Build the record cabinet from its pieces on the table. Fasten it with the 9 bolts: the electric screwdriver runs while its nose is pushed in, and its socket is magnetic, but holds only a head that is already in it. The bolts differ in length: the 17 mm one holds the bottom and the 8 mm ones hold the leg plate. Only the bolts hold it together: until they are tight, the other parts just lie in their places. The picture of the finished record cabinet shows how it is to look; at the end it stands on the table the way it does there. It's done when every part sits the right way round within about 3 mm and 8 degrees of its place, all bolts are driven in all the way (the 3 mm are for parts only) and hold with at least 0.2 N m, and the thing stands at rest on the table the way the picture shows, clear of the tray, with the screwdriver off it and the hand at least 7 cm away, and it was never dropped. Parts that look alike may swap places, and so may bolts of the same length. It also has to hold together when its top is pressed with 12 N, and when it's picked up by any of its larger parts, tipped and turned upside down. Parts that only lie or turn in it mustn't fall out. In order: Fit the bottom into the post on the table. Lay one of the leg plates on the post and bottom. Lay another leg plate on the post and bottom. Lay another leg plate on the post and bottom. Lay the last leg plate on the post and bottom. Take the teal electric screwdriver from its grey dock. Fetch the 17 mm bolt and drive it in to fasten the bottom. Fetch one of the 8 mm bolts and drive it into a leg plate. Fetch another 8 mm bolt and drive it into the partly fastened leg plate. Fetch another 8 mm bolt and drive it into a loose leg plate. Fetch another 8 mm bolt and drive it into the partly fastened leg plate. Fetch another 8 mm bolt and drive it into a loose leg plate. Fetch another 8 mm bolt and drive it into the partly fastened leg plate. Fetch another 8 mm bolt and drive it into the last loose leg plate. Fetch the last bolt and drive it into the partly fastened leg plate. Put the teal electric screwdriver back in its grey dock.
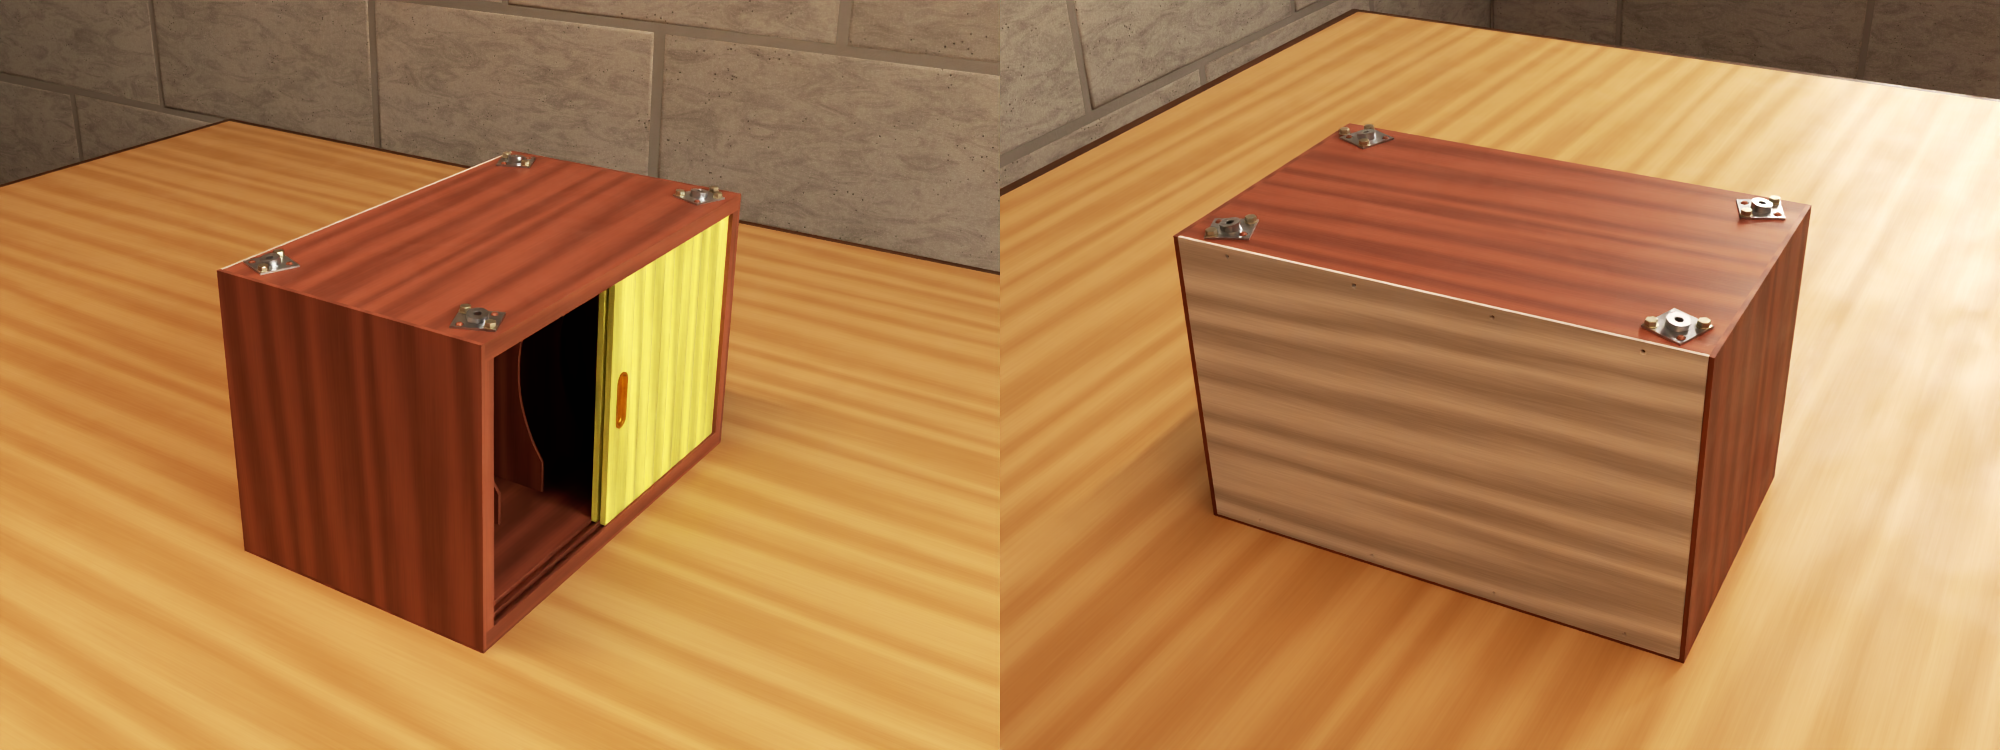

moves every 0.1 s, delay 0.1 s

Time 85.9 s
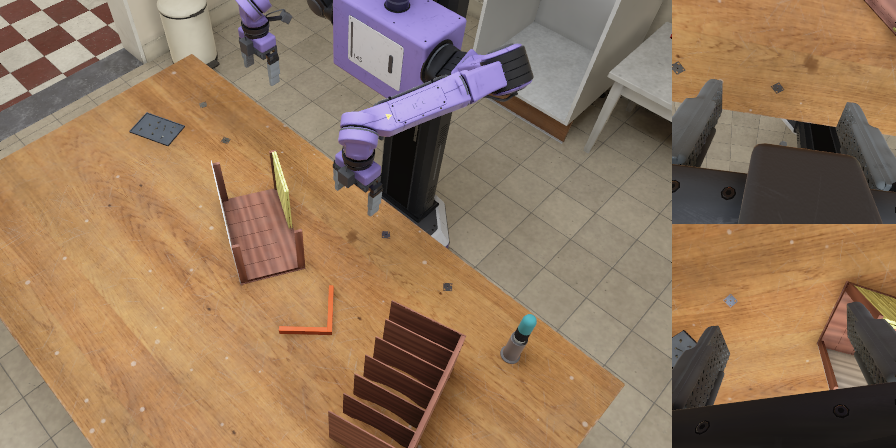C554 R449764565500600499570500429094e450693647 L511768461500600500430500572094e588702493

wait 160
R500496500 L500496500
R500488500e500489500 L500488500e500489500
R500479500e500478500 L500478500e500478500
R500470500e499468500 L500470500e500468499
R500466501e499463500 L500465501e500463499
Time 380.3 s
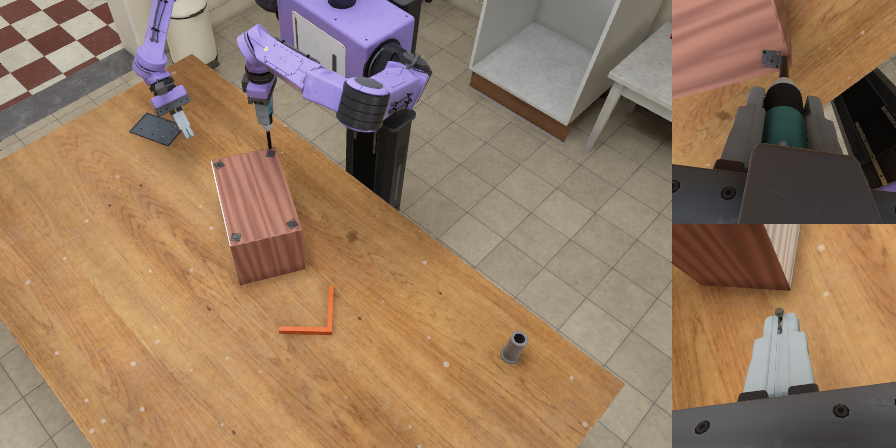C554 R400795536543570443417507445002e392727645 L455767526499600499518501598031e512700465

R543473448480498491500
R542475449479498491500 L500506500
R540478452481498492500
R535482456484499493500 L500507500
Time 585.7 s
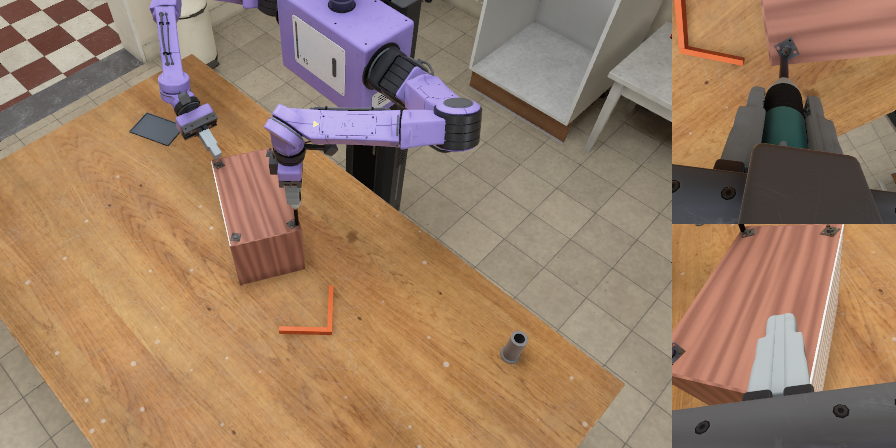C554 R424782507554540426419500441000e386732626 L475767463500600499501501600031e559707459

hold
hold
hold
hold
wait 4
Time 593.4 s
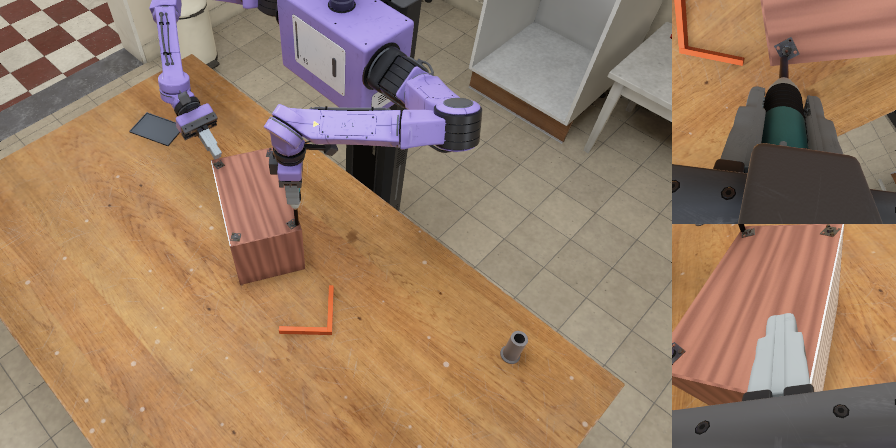C554 R424782507554540426419500441000e386732626 L475767463500600499501501600031e559707459

hold
hold
hold
hold
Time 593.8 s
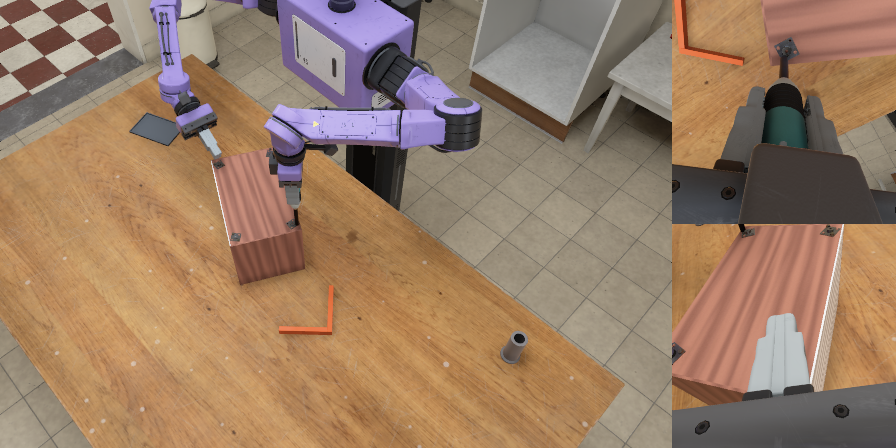C554 R424782507554540426419500441000e386732626 L475767463500600499501501600031e559707459

hold
hold
hold
hold
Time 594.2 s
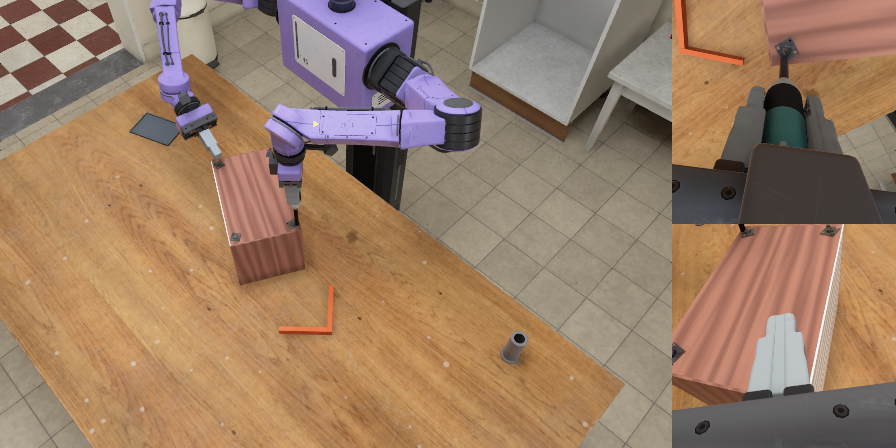C554 R424782507554540426419500441000e386732626 L475767463500600499501501600031e559707459

hold
hold
hold
hold
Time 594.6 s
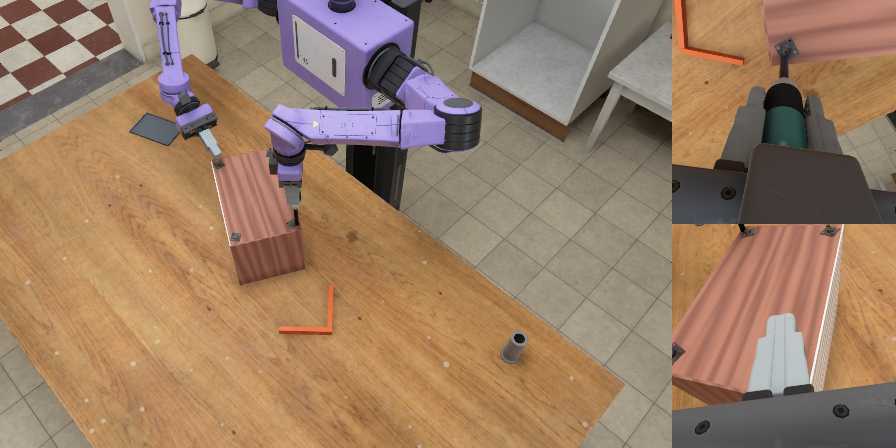C554 R424782507554540426419500441000e386732626 L475767463500600499501501600031e559707459

hold
hold
hold
hold
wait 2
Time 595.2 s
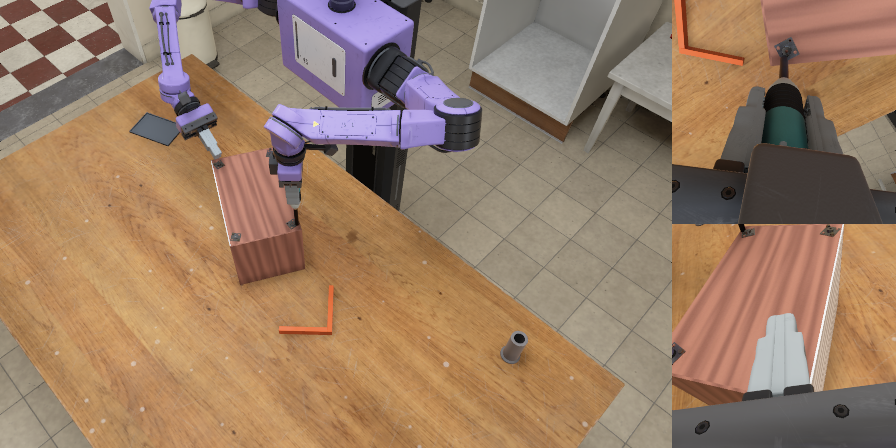C554 R424782507554540426419500441000e386732626 L475767463500600499501501600031e559707459

hold
hold
hold
hold
R499500501
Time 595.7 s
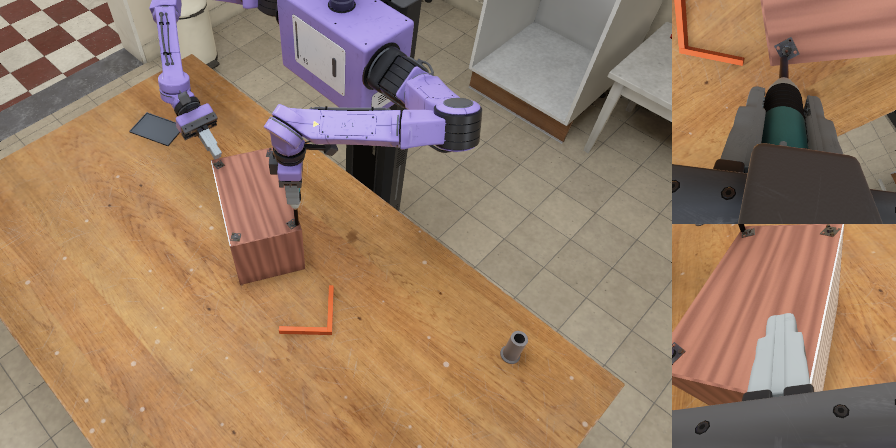C554 R424782507554540426419500441000e386732626 L475767463500600499501501600031e559707459

R497499506e501504508 L500503500
R492496515500499500540 L500501500e501503500
R487493526500498500540e507502528 L500498500
R482491537500497500540 L500495500
